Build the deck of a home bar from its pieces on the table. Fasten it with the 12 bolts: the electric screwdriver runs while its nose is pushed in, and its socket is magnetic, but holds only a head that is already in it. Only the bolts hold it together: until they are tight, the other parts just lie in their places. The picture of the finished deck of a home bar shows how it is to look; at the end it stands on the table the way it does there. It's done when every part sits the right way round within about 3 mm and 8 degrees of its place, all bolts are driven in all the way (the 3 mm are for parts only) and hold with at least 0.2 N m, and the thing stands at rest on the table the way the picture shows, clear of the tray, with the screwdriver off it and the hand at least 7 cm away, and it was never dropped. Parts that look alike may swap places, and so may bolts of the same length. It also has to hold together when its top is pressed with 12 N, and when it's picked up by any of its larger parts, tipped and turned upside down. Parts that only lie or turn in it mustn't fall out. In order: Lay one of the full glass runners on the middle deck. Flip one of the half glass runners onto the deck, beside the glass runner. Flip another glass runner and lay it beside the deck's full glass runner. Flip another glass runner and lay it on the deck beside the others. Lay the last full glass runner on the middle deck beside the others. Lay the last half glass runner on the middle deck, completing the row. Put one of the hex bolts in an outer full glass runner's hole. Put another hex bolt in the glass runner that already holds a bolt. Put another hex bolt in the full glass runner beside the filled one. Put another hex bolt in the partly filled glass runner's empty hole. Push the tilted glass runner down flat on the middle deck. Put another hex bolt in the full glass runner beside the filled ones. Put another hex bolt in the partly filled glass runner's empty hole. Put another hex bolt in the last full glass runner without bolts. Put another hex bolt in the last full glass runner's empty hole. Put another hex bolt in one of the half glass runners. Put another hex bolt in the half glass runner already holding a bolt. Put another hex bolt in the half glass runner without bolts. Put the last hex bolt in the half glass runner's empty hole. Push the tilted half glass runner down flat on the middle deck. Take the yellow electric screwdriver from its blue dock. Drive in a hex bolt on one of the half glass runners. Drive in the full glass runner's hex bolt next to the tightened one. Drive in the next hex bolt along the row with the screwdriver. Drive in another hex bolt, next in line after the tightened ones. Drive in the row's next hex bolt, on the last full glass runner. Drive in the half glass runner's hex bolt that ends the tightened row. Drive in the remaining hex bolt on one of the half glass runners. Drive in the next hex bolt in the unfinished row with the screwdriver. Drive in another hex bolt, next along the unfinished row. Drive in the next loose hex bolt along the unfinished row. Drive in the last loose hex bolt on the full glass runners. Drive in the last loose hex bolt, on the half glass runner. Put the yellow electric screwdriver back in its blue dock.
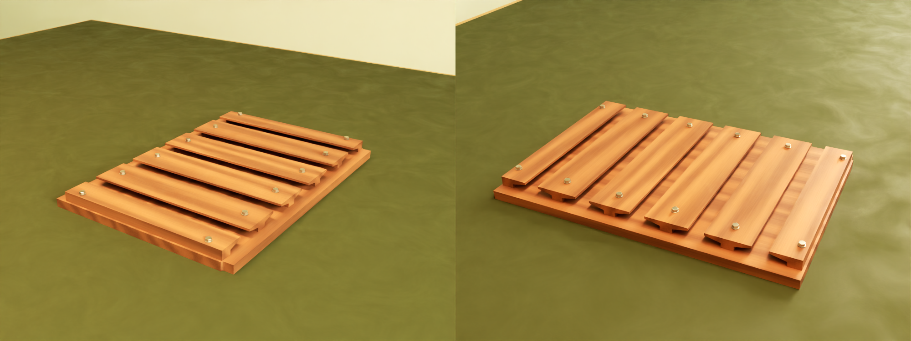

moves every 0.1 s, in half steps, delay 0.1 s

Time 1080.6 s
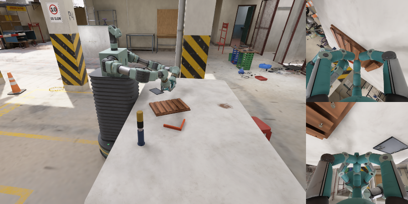C527 R536649601525582551441471575001t500491632i507504631m493504631e482584515 L540654610467566433531575559012t500514633i512493633m488493633e507618696

R489494468492500504500 L460498547513536476500
R488494457490500504500 L444502564517550467500
R486494449488500506500 L427504583522564457500
R484496439486500507500 L416506595526572451500
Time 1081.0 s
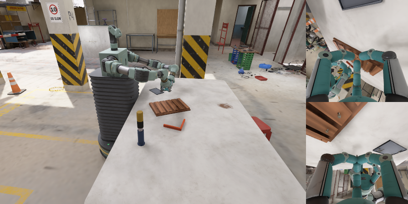C527 R535648596524584548441473576001t500491632i507504631m493504631e481583513 L534655617465575444549566556012t500514633i512493633m488493633e507615700

R481496431484500509500e481472479 L410508603528578447500
R479498423482500509500 L408510603530580447500
R477500417480500509500 L406510601530582447500
R479504413480500509500 L408510599530580447500
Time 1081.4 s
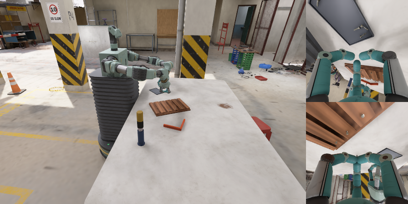C527 R532648586520589541442477578001t500491632i507504631m493504631e478579509 L522657633470590469584540537012t500514633i512493633m488493633e506607712

R481506409478500511500 L410508597528578449500
R483506409478500511500 L419512589526572453500
R485504409478500511500 L429518577522562459500
R483504411478500511500 L444526558517548469500
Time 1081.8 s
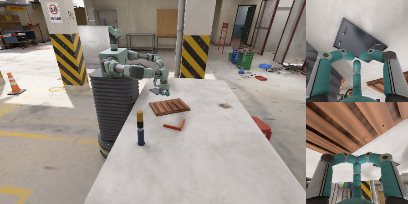C527 R530650572515594531443483580001t500491632i507504631m493504631e474575505 L509659648489599492599512503012t500514633i512493633m488493633e504599721

R481506411478500511500e484476489 L460532541513534478500
R481506411478500511500m504498497 L475536523
R479506411478500511500 L488536512
R481506413478500511500 L494532506
